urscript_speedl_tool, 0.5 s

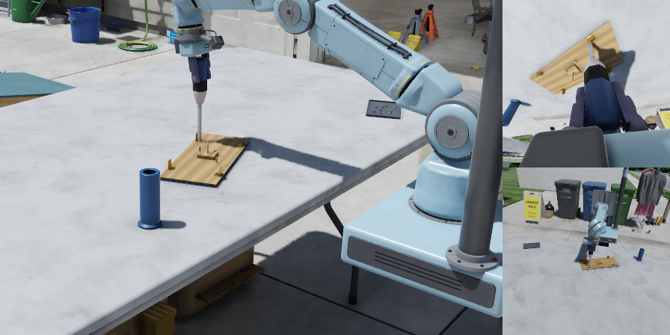R -110 504 1832, 15 98 -9, 57 -1 82, 33. Base. Camera 680, 1 37 93, 100 -4 0

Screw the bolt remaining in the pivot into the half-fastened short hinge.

speedl(in_tool([-0.085, -0.048, -0.086, 0.09, 0.00, 0.51]), a=5)
rq_move(255)
set_base([0.000, 0.000, 0.000])
